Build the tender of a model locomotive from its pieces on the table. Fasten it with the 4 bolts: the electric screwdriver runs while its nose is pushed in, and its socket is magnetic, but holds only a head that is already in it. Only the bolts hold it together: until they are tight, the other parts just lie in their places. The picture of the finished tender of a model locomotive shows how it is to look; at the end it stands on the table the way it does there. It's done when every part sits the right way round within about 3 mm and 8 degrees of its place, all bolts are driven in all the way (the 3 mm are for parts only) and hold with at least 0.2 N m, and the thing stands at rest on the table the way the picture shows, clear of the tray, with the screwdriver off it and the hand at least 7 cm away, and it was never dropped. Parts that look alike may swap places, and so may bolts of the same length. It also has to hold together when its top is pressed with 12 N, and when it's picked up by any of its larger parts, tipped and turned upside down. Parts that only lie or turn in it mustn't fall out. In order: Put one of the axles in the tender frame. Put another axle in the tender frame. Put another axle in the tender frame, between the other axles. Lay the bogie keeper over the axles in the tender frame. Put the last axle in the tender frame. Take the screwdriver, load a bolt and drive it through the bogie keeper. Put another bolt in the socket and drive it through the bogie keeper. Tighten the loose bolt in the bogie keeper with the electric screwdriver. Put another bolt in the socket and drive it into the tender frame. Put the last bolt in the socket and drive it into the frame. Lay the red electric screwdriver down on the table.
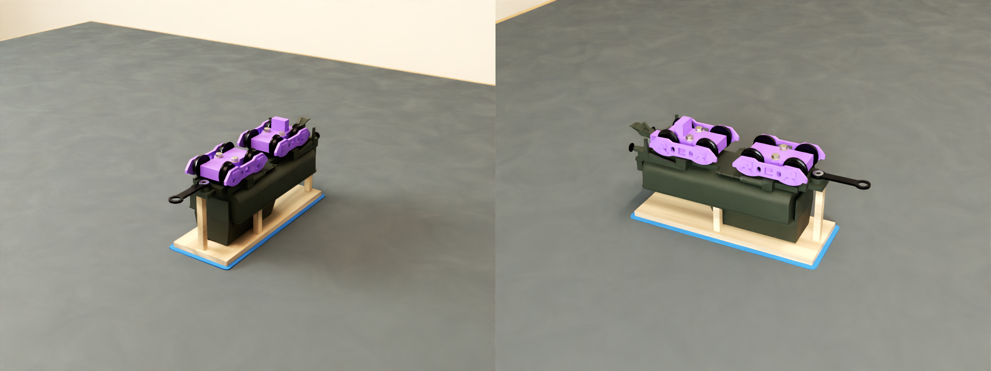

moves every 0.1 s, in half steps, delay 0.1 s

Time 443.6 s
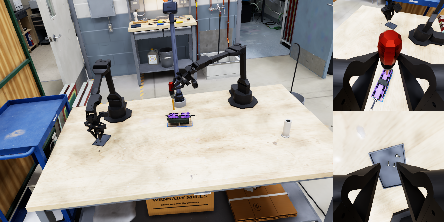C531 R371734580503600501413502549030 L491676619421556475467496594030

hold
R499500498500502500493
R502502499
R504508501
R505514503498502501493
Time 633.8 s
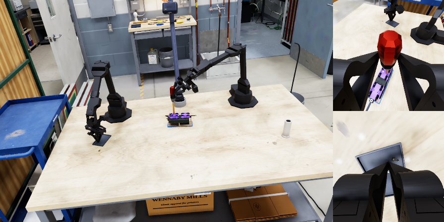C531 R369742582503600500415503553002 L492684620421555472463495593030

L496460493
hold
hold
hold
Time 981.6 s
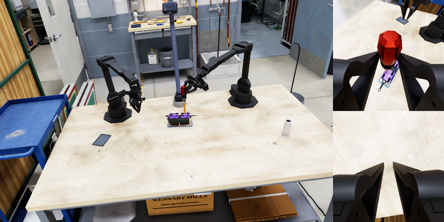C531 R435705606502600504483504402016 L509682615426557465454494588030

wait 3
L498486501
L500486500
L502488499
L504490499
hold
L503488497
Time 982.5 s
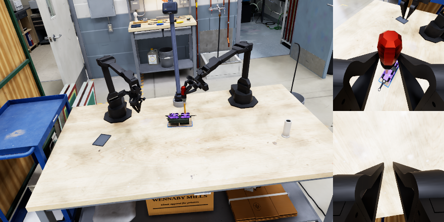C531 R435705606502600504483504402016 L509683615426557465454495589030

L503488497
L501488498
L501488496
L501488498
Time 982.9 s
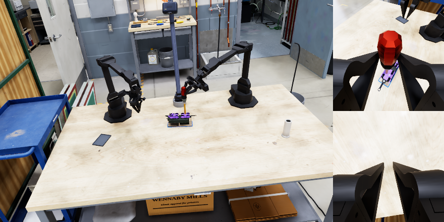C531 R435705606502600504483504402016 L509683615425557465454494589030

L501490498
hold
L503492497
hold
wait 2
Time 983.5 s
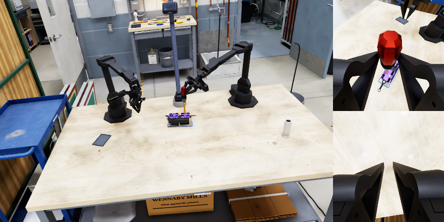C531 R435705606502600504483504402016 L509683615425556465454494589030

hold
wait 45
L502490499
L502484499
L501476498
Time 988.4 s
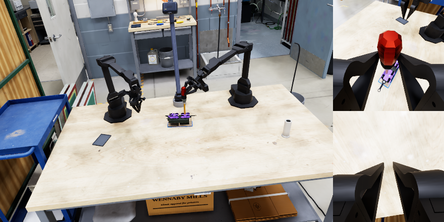C531 R435704606502600504483504402016 L509683615425556465454494588030

L499472498
L497468497
L495466495
L492468494
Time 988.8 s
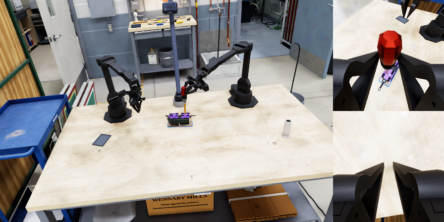C531 R435704606502600504483504402016 L510683615426557465454494589030

hold
L494474493
hold
hold
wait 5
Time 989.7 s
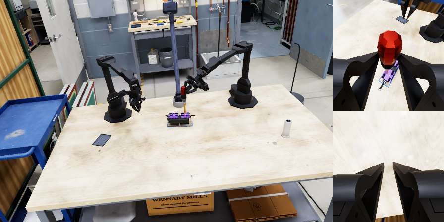C531 R435704606502600504483504402016 L509682614426557465454495589030

hold
hold
hold
hold
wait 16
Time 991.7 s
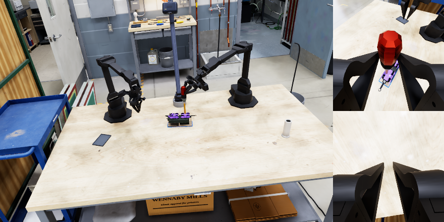C531 R435704606502600504483504402016 L509682614426557465454495589030

hold
hold
hold
hold
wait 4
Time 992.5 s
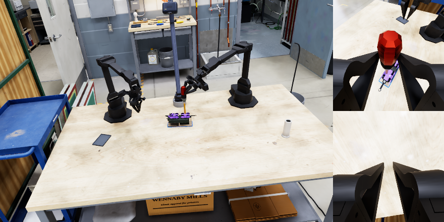C531 R435704606502600504483504402016 L509682614426557465454495589030

hold
hold
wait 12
L499478498
L502478499
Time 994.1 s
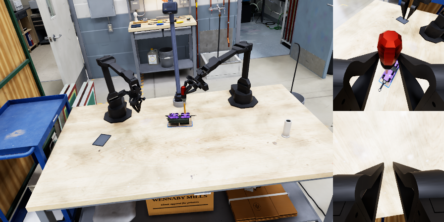C531 R435704606502600504483504402016 L509682614426557465454495589030

L504480501
L505480503
L505482503
L502480501
L502478501
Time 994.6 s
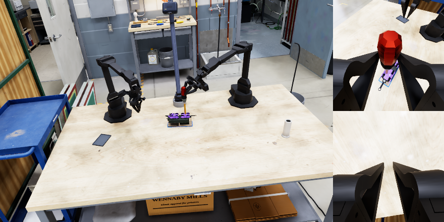C531 R435704606502600504483504402016 L509683615426558465454494589030

hold
L502478501
hold
hold
L502476501
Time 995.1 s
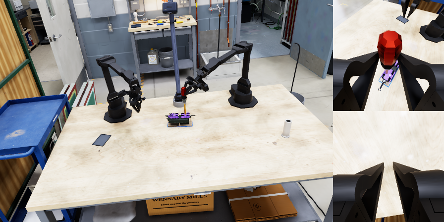C531 R435704606502600504483504402016 L509684615426557465454494588030

hold
hold
hold
hold
hold
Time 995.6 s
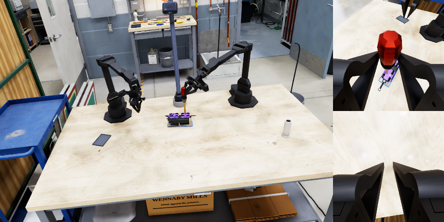C531 R435704606502600504483504402016 L509684615426557465454494588030

hold
hold
hold
hold
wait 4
